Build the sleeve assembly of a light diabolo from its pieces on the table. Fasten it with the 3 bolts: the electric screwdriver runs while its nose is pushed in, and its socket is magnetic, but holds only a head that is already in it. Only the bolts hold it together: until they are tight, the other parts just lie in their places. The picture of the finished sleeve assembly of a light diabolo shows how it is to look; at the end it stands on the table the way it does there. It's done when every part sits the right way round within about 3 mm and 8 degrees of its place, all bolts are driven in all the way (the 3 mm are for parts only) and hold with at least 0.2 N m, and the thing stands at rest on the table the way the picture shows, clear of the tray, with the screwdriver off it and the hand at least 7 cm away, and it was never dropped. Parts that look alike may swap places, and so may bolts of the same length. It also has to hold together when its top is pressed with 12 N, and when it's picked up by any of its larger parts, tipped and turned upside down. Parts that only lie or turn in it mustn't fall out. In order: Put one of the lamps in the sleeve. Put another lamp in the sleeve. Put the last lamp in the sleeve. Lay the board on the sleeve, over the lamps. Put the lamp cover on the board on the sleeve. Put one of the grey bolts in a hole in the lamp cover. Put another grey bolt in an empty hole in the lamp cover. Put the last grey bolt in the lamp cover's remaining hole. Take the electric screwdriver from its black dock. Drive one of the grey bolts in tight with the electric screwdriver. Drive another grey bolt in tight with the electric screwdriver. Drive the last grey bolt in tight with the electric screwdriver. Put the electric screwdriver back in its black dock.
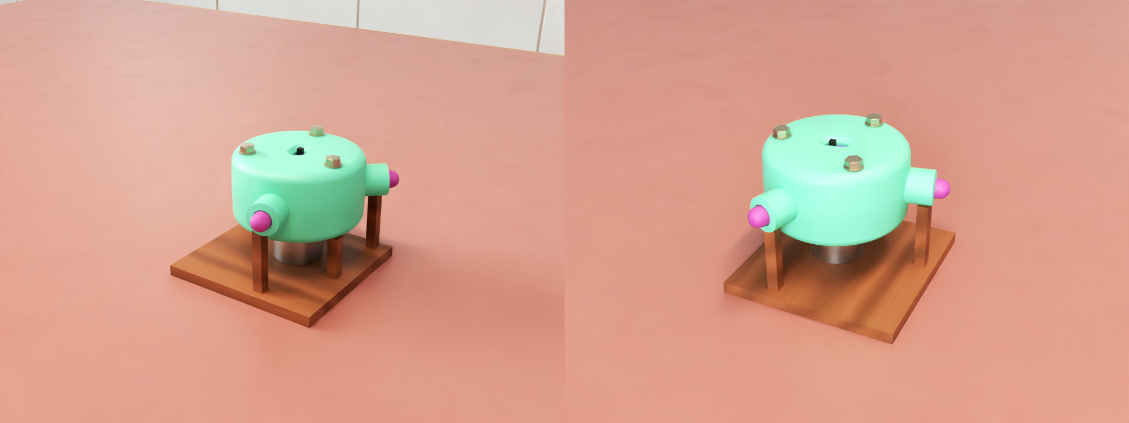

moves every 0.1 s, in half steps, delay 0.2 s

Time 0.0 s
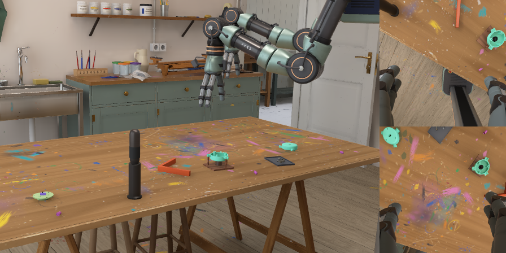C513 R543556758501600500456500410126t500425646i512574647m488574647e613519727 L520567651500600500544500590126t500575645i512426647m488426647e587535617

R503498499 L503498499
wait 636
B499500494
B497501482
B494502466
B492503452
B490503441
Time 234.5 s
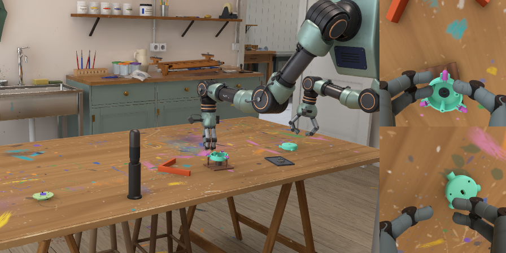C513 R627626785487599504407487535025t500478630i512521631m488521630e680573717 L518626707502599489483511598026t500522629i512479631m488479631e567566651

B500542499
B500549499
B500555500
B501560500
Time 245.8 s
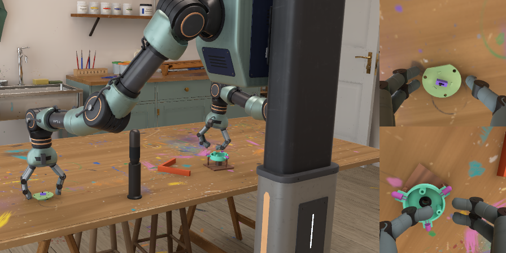C513 R523625712488599504407487535025t500478630i512521631m488521630e575573643 L387638610500600500592500538071t500545645i512457647m488457646e447564560

hold
Lt500496500i500503500m500503500
hold
Lt500493500i500505500m500505500
Lt500490500i500508500m500508500
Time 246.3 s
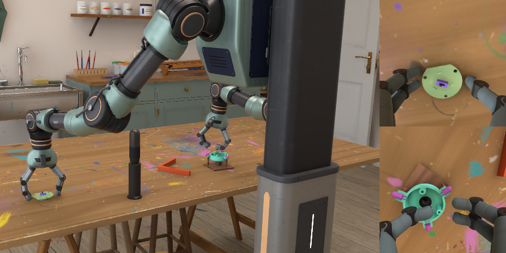C513 R523625712488599504407487535025t500478630i512521631m488521630e575573643 L387639610500600500592500538068t500543645i512458647m488458646e447564560

Lt500493500i500506500m500506500
Lt500492499i500507499m500507499
Lm500508499
Lt500491499i500507499m500510499
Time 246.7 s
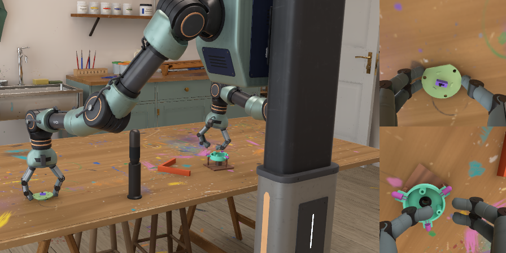C513 R523625712488599504407487535025t500478630i512521631m488521630e575573643 L387639610500600500592500538056t500536645i512464646m488462646e447564560

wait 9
Li500505500
hold
hold
hold
hold
hold
hold
hold
hold
Lt500491498
hold
hold
hold
L503494499
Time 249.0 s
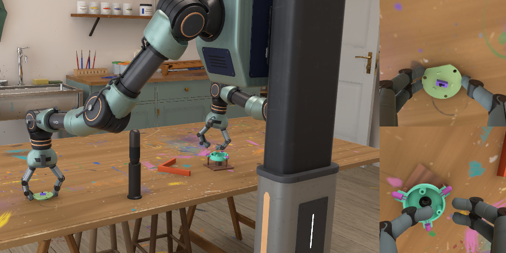C513 R523625712488599504407487535025t500478630i512521631m488521630e575573643 L387639610500600500592500538055t500536645i512465647m488463647e447564560

L504488499500502500500
L514480507500510500500
L529470519500520500500
L549464535500534500500
L569460549500546500500
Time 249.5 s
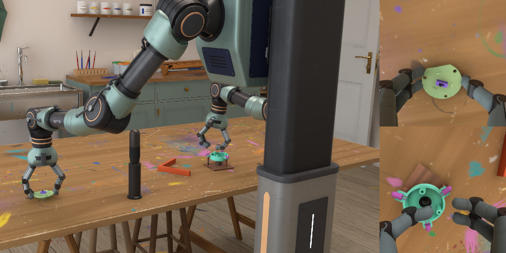C513 R523625712488599504407487535025t500478630i512521631m488521630e575573643 L388637611500600500593500536055t500536645i512465647m488463647e448564559

L584462556500556500500
L592464562500562500500
L597464561500564500500
L594464558500562500500
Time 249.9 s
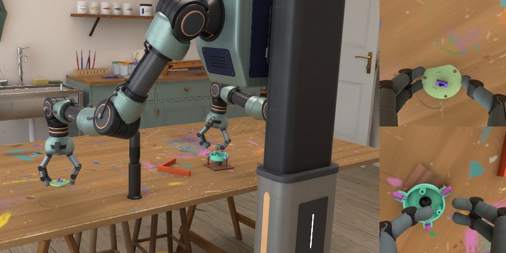C513 R523625712488599504407487535025t500478630i512521631m488521630e575573643 L401630620499600500600501506055t500536645i512465647m488463647e455569560

L588464556500558500500
L581466553500554500500
L565474543500544500500
L545482529500530500500
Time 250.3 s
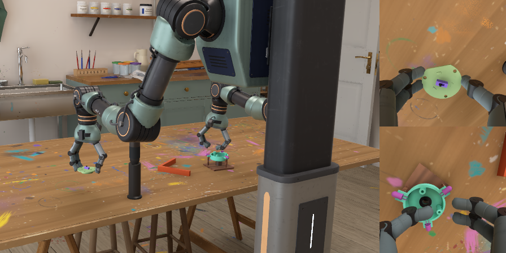C513 R523625712488599504407487535025t500478630i512521631m488521630e575573643 L420622633499600501592501461055t500536645i512465647m488463647e468573568

L525490513500516500500
hold
hold
L501500498500500500500
